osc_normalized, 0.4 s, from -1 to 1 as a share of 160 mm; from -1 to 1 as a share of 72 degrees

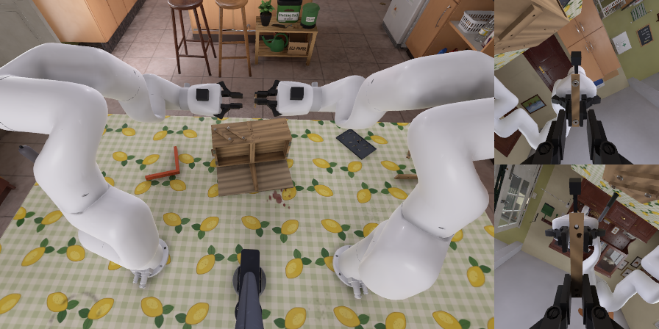R 488 -21 309, -1 100 0, -87 0 -50, 12. L 509 68 278, 0 -100 -1, 86 0 50, 25. Camera -89 3 796, 55 2 -83, 4 -100 0

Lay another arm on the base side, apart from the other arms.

[0.000, 0.001, 0.000, 0.000, 0.000, 0.000, 1.00, -0.003, -0.204, -0.009, 0.007, 0.000, -0.006, 0.42]
